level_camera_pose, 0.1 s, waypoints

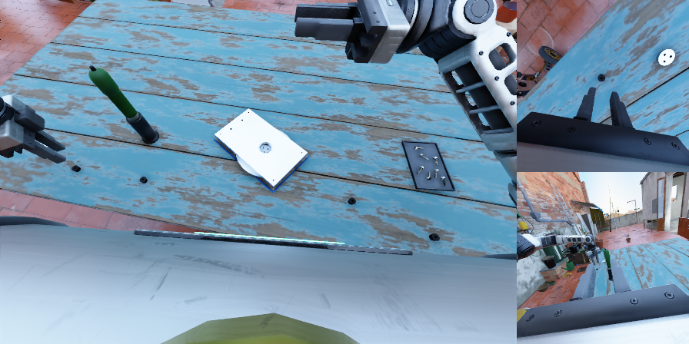R 65 151 316, -100 0 8, 8 0 100, 27. L -483 390 242, 0 100 0, -44 0 90, 27. Base. Head 4 64. Camera 1223, 0 90 44, 100 0 0
R516538329400500508508500600027 L379597311500600500456500590027 B500500500 E500500

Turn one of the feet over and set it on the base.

R516538329400501507507500600027 L379599310
